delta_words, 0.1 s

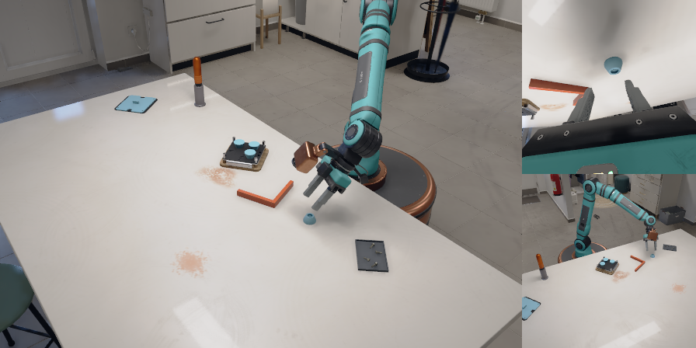R 149 866 1133, -58 79 -17, 29 0 -96, 56. Base. Camera 1691, 0 57 82, 100 0 0

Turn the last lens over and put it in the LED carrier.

R right 8 down 14 near 12 tipnear 1 ccw 1 tipleft 2 B500500500
